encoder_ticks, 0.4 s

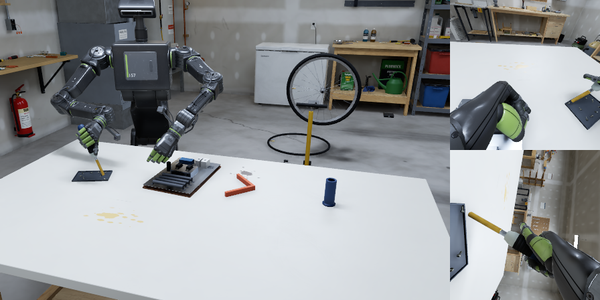R joints 52 28 -72 91 -18 -77 26, 627 -194 903, 50 -72 -48, 87 46 20, 0, tips 65 97 77, 21 31 75, 5 28 63, -11 28 59, -27 38 70. L joints 74 30 -95 58 119 -31 13, 638 96 858, -17 -62 -77, -98 15 10, 0, tips 21 -44 80, 17 -47 124, 6 -44 74, -10 -40 66, -22 -38 60. Torso joints 425. Base. Camera 2139 335 1476, -93 4 -36, 4 100 0
2636,2363,1228,3086,1843,1175,2339,0,65,97,77,21,31,75,5,28,63,-11,28,59,-27,38,70,2894,2389,963,2706,3399,1698,2197,0,21,-44,80,17,-47,124,6,-44,74,-10,-40,66,-22,-38,60,425,0,0,2048

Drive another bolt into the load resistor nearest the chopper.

2546,2458,1269,3127,1772,1302,2564,0,64,96,80,21,31,70,5,31,59,-11,30,55,-27,39,68,2894,2388,963,2704,3399,1698,2196,0,22,-44,80,17,-47,124,6,-43,75,-10,-40,65,-22,-38,60,425,0,0,2048
